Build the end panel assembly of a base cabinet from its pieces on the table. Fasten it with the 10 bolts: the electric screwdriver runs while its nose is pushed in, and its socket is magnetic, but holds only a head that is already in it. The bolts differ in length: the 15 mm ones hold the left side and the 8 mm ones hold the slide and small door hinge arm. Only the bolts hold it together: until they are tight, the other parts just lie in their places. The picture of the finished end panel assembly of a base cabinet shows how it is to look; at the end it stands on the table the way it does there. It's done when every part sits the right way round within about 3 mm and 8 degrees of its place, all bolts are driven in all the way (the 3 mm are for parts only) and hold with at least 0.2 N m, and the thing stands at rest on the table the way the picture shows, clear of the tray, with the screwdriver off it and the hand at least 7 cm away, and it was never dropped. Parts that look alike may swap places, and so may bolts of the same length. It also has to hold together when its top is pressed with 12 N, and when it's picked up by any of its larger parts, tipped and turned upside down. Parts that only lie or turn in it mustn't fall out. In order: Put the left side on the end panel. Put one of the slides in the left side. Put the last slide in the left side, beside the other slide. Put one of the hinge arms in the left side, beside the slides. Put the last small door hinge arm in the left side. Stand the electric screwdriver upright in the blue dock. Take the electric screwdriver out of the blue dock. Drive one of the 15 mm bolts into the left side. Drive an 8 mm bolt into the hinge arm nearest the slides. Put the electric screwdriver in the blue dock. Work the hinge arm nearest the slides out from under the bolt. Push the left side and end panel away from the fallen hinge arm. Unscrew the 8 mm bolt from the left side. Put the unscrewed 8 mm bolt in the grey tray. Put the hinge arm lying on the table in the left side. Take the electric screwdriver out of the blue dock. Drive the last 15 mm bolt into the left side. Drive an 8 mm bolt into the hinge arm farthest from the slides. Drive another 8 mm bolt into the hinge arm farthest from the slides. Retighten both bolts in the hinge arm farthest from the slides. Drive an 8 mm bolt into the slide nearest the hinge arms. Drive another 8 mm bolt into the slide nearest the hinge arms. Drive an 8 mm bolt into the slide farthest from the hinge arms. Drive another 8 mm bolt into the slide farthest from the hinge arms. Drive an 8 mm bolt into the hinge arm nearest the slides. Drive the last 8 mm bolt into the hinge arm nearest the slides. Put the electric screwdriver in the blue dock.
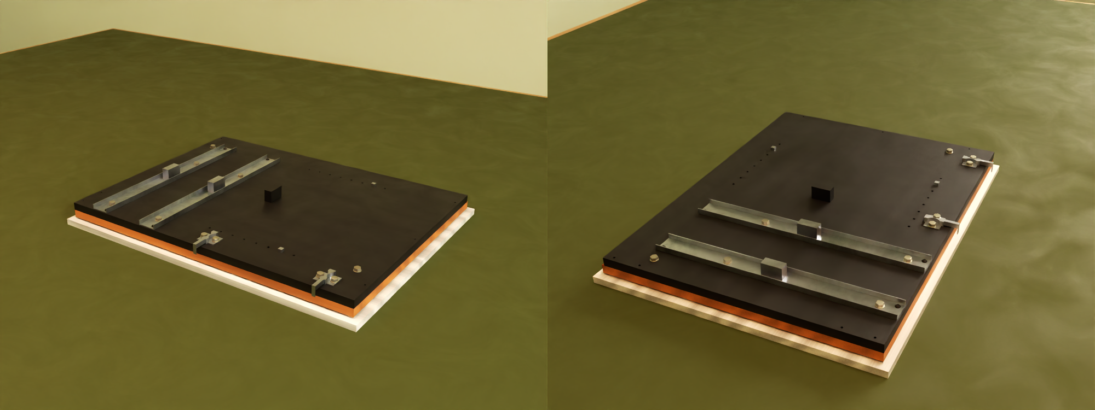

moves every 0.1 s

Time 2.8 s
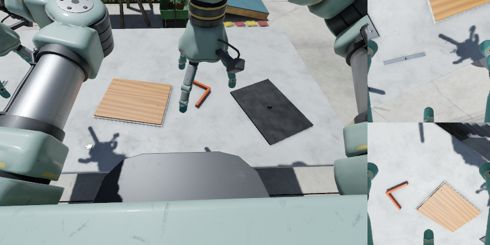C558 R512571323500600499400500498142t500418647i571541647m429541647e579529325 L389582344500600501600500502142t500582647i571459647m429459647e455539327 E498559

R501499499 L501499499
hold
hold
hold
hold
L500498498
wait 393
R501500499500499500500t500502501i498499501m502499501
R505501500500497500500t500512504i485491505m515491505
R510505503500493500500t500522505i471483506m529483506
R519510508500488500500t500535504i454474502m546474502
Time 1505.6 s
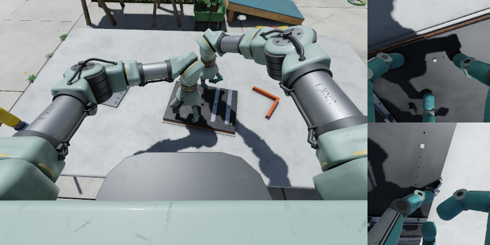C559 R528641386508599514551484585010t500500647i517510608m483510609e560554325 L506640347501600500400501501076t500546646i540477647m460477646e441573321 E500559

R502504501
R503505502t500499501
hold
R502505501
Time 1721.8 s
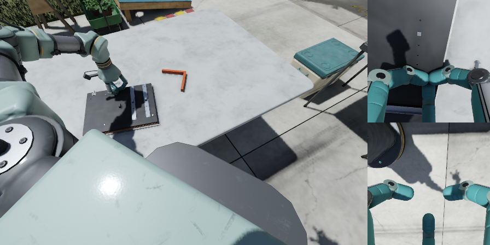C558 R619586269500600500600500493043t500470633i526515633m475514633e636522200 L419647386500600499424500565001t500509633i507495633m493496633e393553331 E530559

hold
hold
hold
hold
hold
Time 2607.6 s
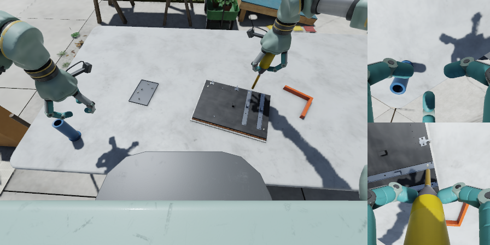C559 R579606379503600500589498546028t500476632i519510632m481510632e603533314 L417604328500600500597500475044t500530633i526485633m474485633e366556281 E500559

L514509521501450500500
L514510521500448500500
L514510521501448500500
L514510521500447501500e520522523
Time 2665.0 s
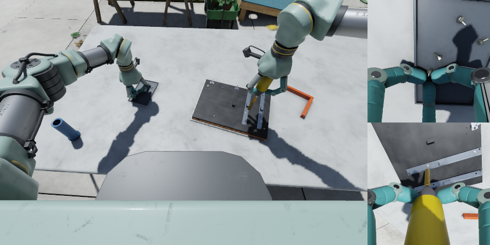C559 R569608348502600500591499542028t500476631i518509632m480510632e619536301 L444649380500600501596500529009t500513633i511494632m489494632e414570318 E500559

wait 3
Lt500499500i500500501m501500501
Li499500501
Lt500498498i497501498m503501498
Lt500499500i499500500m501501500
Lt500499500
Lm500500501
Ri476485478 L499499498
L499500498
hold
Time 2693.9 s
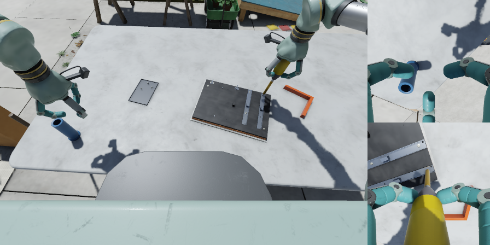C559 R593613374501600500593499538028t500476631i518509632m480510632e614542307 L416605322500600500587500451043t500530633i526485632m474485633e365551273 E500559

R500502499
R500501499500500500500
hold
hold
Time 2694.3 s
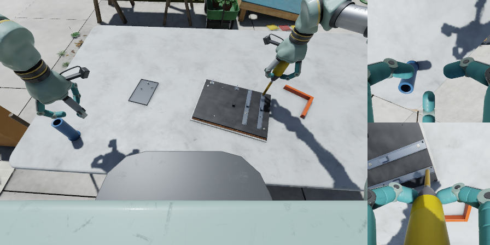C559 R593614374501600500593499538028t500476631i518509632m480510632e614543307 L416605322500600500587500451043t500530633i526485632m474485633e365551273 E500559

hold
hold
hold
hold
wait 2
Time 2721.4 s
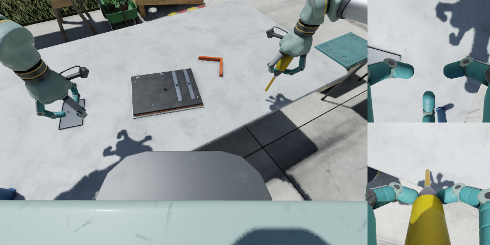C559 R589606370501600500593499537028t500477631i518510632m481510632e609537303 L410603320500600500588500453043t500530633i526485632m474485633e359549272 E500559

Rt499521486 L485509515500475499500
Rt499521486 L479513521499466499500
Rt499521486i479489484 L474515525499458499500
Rt499521486 L471518529498453498500
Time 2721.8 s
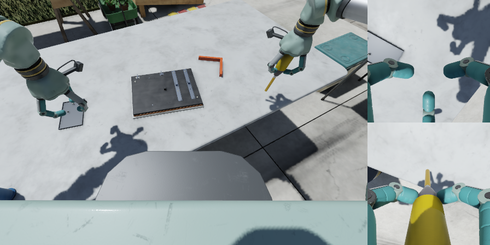C559 R589606370501600500593499537028t500477631i518510632m481510632e609537303 L405606326502600499598498482043t500530633i526485632m474485633e359551272 E500559

Rt499521486 L469519530498450498500
Rt499521486 L469520530498449499500
Rt499521486 L469519531498448499500
Rt499521486 L469519531498448500500
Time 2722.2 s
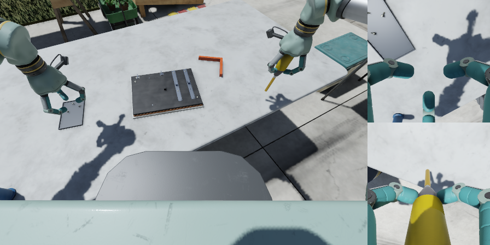C559 R589606370501600500593499537028t500477631i518510632m481510632e609537303 L397612334504600498596497528043t500530633i526485632m474485633e361554274 E500559

Rt499521486 L469519531497448499500
Rt499521486 L468520531497448500500
Rt499521486 L468520532497448500500
Rt499521486 L469519531496448500500
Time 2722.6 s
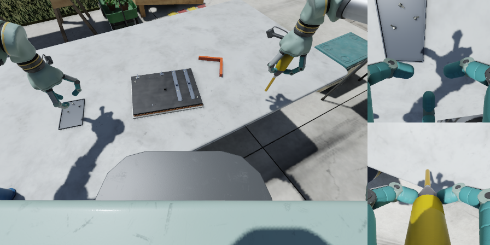C559 R589606370501600500593499537028t500477631i518510632m481510632e609537303 L387618344506600497567498574043t500530633i526485632m474485633e364558279 E500559

Rt499521486 L470519531496448500500
Rt499521486 L471521529496450500500
Rt499521486 L473523527497454500500
Rt499521486 L477527523497461500500
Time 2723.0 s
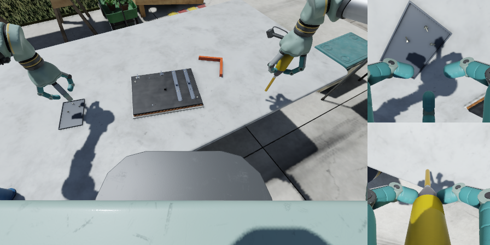C559 R589606370501600500593499537028t500477631i518510632m481510632e609537302 L377625355509600496514503599043t500530633i526485632m474485633e369562286 E500559

Rt499521486 L482529518498470500500
Rt499521486 L487530512498479501500
Rt499521486 L492527506499487501500
Rt499521486 L496522502
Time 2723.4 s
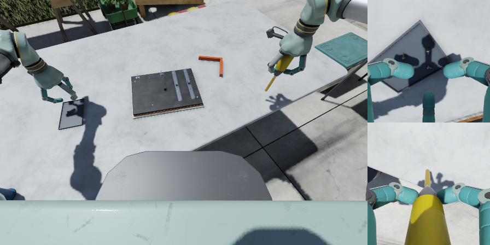C559 R589606370501600500593499537028t500477631i518510632m481510632e609537302 L372635360510599496486506599043t500530633i526485632m474485633e375567292 E500559

Rt499521486 L499515500
Rt499521486 L500508499
Rt499521486
Rt499521486
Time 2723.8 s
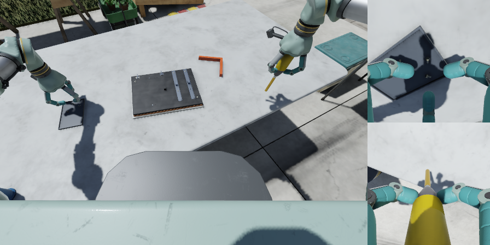C559 R589606370501600500593499537028t500477631i518510632m481510632e609537302 L372639360510599496484506599043t500530633i526485632m474485633e377569293 E500559

Rt499521486 L501499498
Rt499521486
Rt499521486
Rt499521486
Rt499521486
Rt499521486
Rt499521486
Rt499521486
Rt499521486
Rt499521486m526481474
Rt499521486
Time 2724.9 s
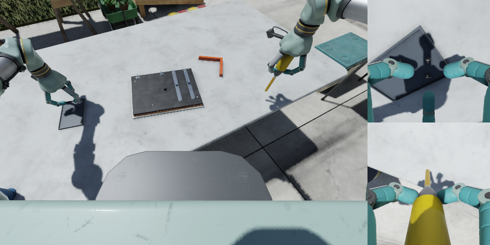C559 R589606370501600500593499537028t500477631i518510632m481510632e609537302 L372639360510599496484506599043t500530633i526485632m474485633e377569293 E500559

Rt499521486
Rt499521486
Rt499521486
Rt499521486
Rt499521486
Rt499521486
Rt499521486
Rt499521486
Rt499521486
Rt499521486
Rt499521486
Rt499521486
Rt499521486
Rt499521486 Lt500502500m501500500
Rt499521486 L501499499t500498500i496502500m504503500
Rt499521486 L501500499t500497500i495503500m505503500
Rt499521486 L501502499t500490500i491505500m506504500
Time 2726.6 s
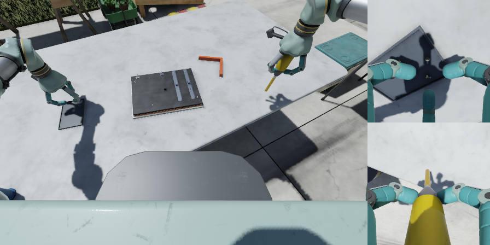C559 R589606370501600500593499537028t500477631i518510632m481510632e609537302 L372639360510599496484506599037t500528633i522487632m478487633e377569293 E500559

Rt499521486 L500504498t500494500i495503500m505503500
Rt499521486 L500505498t500489500i490506500m510506500
Rt499521486 L499506498t500491500i496502500m505503500
Rt499521486 L499506498t500491500i496503500m505502500
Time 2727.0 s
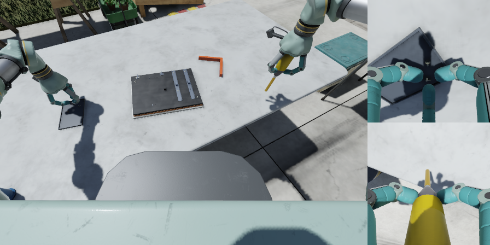C559 R589606370501600500593499537028t500477631i518510632m481510632e609537302 L372641360510599496484506599017t500516633i514492633m485492633e377570293 E500559

Rt499521486 L500506498t500498500i496502500m504502500
Rt499521486 L500506497t500500499i499501500m502501500
Rt499521486 L501507497t500496497i492504495m508505495
Rt499521486 L500506497t500489493i486508489m515509488
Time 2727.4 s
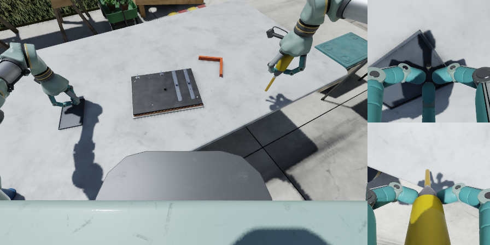C559 R589606370501600500593499537028t500477631i518510632m481510632e609537302 L372644360510599496484506599007t500513631i510494631m490494631e378571294 E500559

Rt499521486m526482474 L501505498t500486491i482510485m518510484
Rt499521486 Lt500490494i487507490m513507490
Rt499521486 Lt500504504i505497505m495497505
Rt499521486
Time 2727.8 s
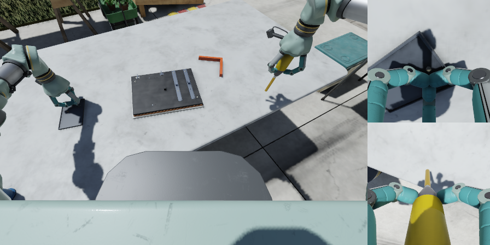C559 R589606370501600500593499537028t500477631i518510632m481510632e609537302 L372645360510599496484506599000t500508629i506497629m494497629e378572294 E500559

Rt499521486
Rt499521486
Rt499521486
Rt499521486
Rt499521486
Rt499521486
Rt499521486 L500499498
Rt499521486 L500500498
Rt499521486 L500501498
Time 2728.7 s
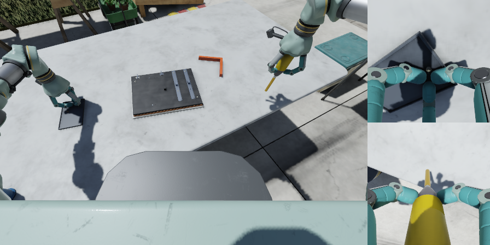C559 R589606370501600500593499537028t500477631i518510632m481510632e609537302 L372645360510599496484506599008t500512632i511494633m489494633e378572294 E500559

Rt499521486 L500502498
Rt499521486
Rt499521486 L500501498
Rt499521486 L501501498
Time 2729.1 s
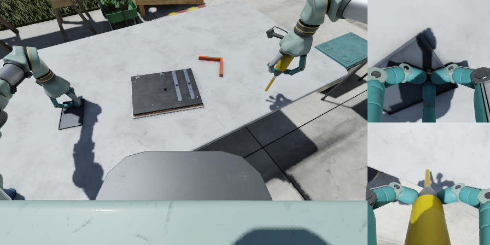C559 R589606370501600500593499537028t500477631i518510632m481510632e609537302 L371646360510599496484506599008t500512632i511494633m489494633e379573294 E500559

Rt499521486 L501501498
Rt499521486 L501502498
Rt499521486
Rt499521486 L501498498t500501501
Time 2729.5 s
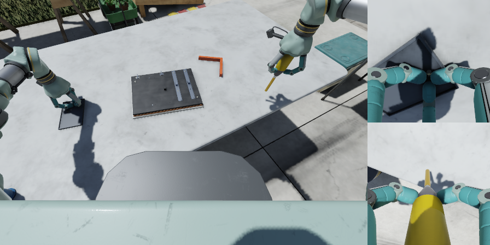C559 R589606370501600500593499537028t500477631i518510632m481510632e609537302 L371646360510599496484505599008t500512632i511494633m489494633e379573294 E500559

Rt499521486
Rt499521486
Rt499521486
Rt499521486 Lt500501501
Rt499521486
Rt499521486
Rt499521486 Lt500501501
Rt499521486 Lt500495500i496502500m505502500
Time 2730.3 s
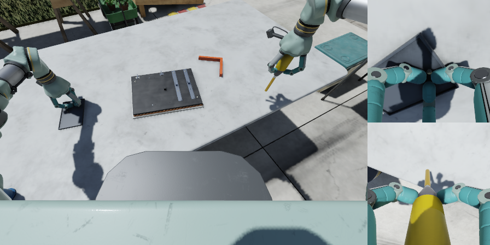C559 R589606370501600500593499537028t500477631i518510632m481510632e609537302 L371646360510599496484505599008t500512633i511494633m489494633e378573294 E500559

hold
Rt499521487 Lt500495500i495502500
Rt499521487 Lt500497500i498501500m505503500
Rt499521486 Lt500498498i497502497m504502497
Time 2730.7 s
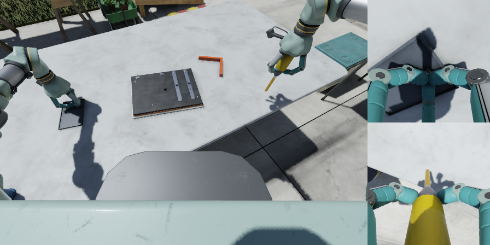C559 R589606370501600500593499537028t500477631i518510632m481510632e609537302 L371646360510599496484506599000t500508633i507495633m493496634e379573294 E500559

Rt499521486 Lt500496497i495503496m506504495
Rt499521486m526482475 Lt500495497i494503496
Rt499521486
Rt499521486
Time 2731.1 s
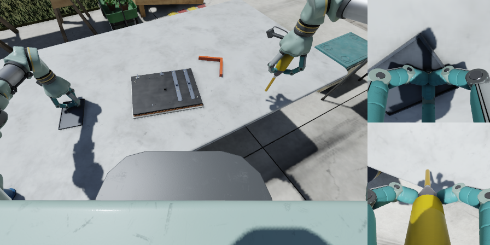C559 R589606370501600500593499537028t500477631i518510632m481510632e609537302 L371646360510599496484506599000t500507633i507495633m494496633e379573294 E500559

Rt499521486
Rt499521486
Rt499521486
Rt499521486
Rt499521486
Rt499521486
Rt499521486
Rt499521486
Rt499521486
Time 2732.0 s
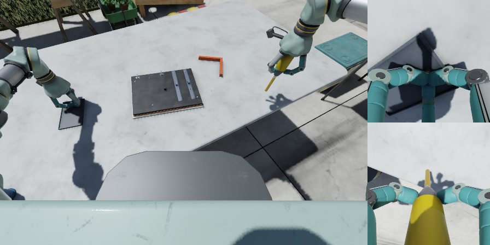C559 R589606370501600500593499537028t500477631i518510632m481510632e609537302 L371646360510599496484506599000t500507633i507495633m494496633e379573294 E500559

Rt499521486
Rt499521486
Rt499521486
Rt499521486
Rt499521486
Rt499521486
Rt499521486
Rt499521486
Rt499521486
Rt499521486
Rt499521486
Rt499521486i480488484
Rt499521486
R497497498t499521486m526482474 L501498498
R493495497500501501500t499521486 L501497498
R484493495500501502500t499521486 L501493498
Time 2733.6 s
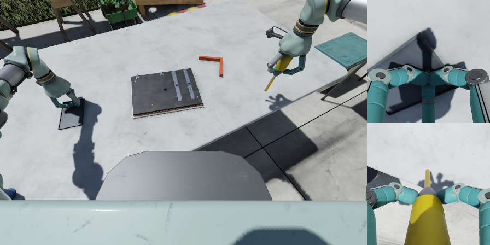C559 R588606370500600500593500537028t500477631i518510632m481510632e609537302 L372646360510599496484506599000t500507633i507495633m494496633e378573294 E500559

R474490492499502504500t499521486 L500488498
R462487489499502506500t499521486 L500481499
R450484487498504508500t499521486 L500474499
R442482485498504509500t499521486 L504467498501502499500
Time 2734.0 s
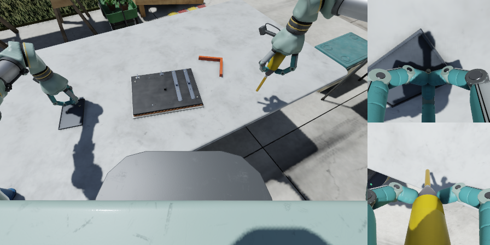C559 R579603367496600499594505535028t500477631i518510632m481510632e609536303 L371642360510599496484505599000t500507633i507495633m494496633e377571293 E500559

R437480483498505509500t499521486 L509463497501506498500
R434478482498505510500t499521486 L520463496503513495500
R434477483498505510500t499521486 L530466495505520492500
R435477483498505510500t499521486 L543472493508528489500
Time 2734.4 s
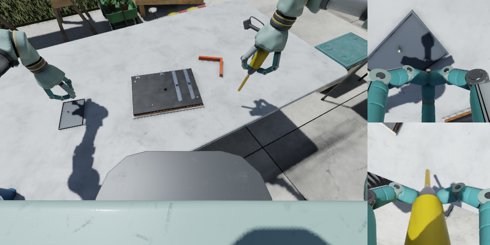C559 R556597362485599497595516529028t500477631i518510632m481510632e606535305 L377631359514599498498503600000t500507633i507495633m494496633e373566290 E500559

R435478484497504510500t499521486 L553479491510535486500
R435479484497504510500t499521486 L563486490513541485500
R435479485497504510500t499521486 L568489488515544484500
R435479484497505511500t499521486m527482474 L571492489518545484500
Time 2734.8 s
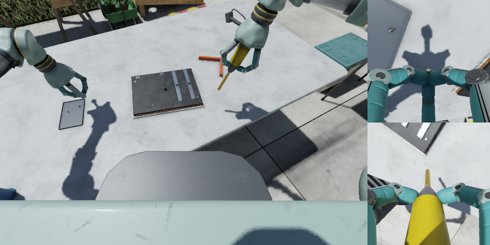C559 R536591358475597495594526524028t500477631i518510632m481510632e601534309 L396626357529596502538487592000t500507633i507495633m494496633e370566286 E500559

R436478483497505511500t499521486 L572493489520544484500
R437478483497505510500t499521486 L572494490522543484500
R438479483497504510500t499521486i479489484 L572494491524543484500
R443482485497504509500t499521486 L571493492527542485500
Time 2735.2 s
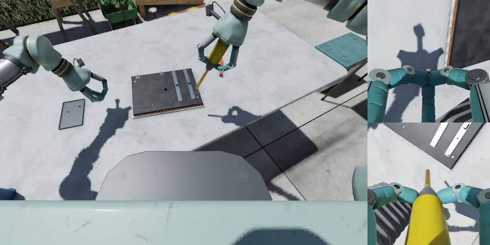C559 R517585354465593494592536518028t500477631i518510632m481510632e594535313 L418625355546589506569460560000t500507633i507495633m494496633e370570284 E500559

R450484487497504508500t499521486 L571493492528541485500
R461487490498503506500t499521486m526482474 L571492492530539486500
R472489492499502505500t499521486 L572492491532538486500
R483492494t499520486 L572492490534537487500
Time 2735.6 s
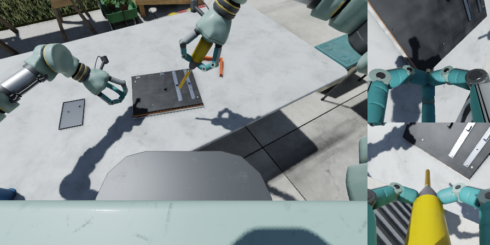C559 R504582351459591493590542515028t500477631i518510632m481510632e588536316 L440623353561578510577438512000t500507633i507495633m494496633e372576284 E500559

Rt499520486 L572493489536536488500
Rt499520486 L572493489537534488500e520532505
Rt499521486 L572494489538532489500
L570493490539530489500
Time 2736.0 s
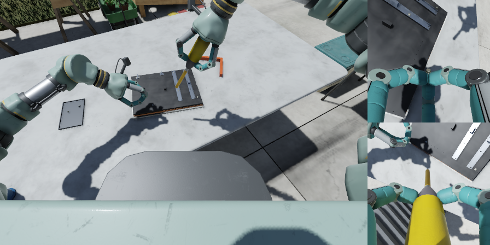C559 R503581351458590493589543514028t500477631i518510632m481510632e587536316 L462621350574566513565435461000t500507633i507495633m494496633e377585285 E500559

L568492492538527490500
Rm526482475 L562489494535523491500
L554487495529519492500
L542486496522514494500
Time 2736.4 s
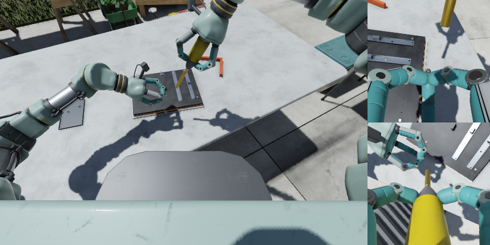C559 R502581351458590493589543514028t500477631i518510632m481510632e586536316 L480618349583553515545450426000t500507633i507495633m494496633e384593287 E500559

L531485497515509496500
L520486498t500496497i494504496m506504495
L511488498t500495497i493505495m507505495
hold
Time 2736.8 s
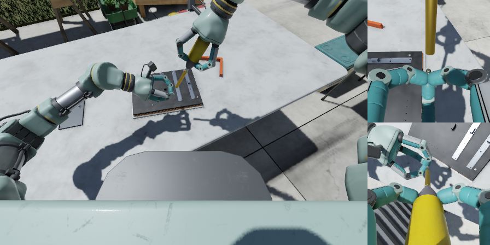C559 R502581351458590493589543514028t500477631i518510632m481510632e586536316 L486614348585550515539456419000t500507633i507496633m494496633e387594290 E500559

Lt500496498i495504497m505504496
L501497499i495503496
Lt500496497
hold
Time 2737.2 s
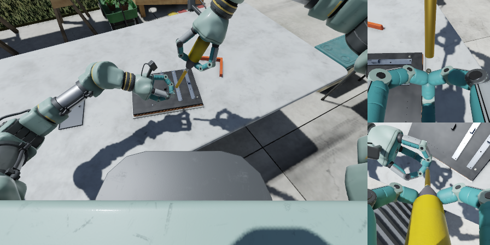C559 R503581351458590493589543514028t500477631i518510632m481510632e586536316 L487614348586550515539456419000t500507633i507496633m494496633e387594290 E500559

hold
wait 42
L501497499
R501498498 L502495499500500501500
R501498498500501500500 L504492499500500502500
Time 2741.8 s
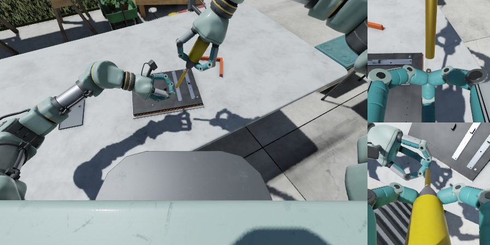C559 R503581351458590493589543514028t500477631i518510632m481510632e587536316 L487613349585550515540456419000t500507633i507496633m494496633e388594290 E500559

L505490499499500503500
R501498498499501500500 L505489499499500503500
R500497498499501500500 L505489499498500503500
R500497498500500500500 L504490499
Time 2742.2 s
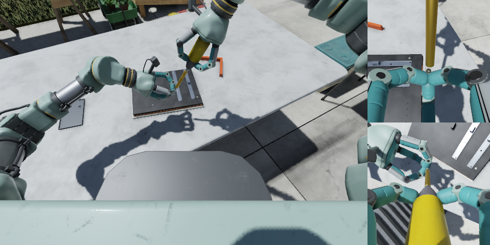C559 R503581350458590493589543513028t500477631i518510632m481510632e587536316 L488611349584553514541457420000t500507633i507496633m494496633e388592292 E500559

R500497498502497500500 L503491499
R500497499508485501500 L503494499
R501498499514471502500
R501498499521458503500 L502497499
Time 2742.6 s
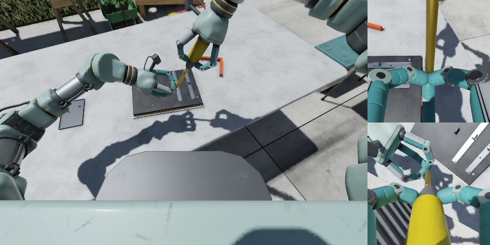C559 R502581350458590493585542531028t500477631i518510632m481510632e587536316 L489609349583553514541456420000t500507633i507496633m494496633e389590294 E500559

R501499499523453503500
R500498499515469502500
R500498499503494500500 L500498498
R500497498489522498500
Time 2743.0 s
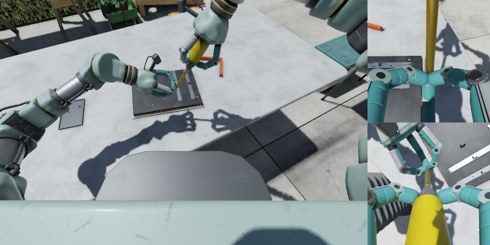C559 R502581350458590494571538559028t500477631i518510632m481510632e587535316 L489609349583553514541456420000t500507633i507496633m494496633e389590294 E500559

R500497498479543497500 L500498498
R500497498473555496500 L501498499
R500497498471561496500 L501498499
R500498498470562495500
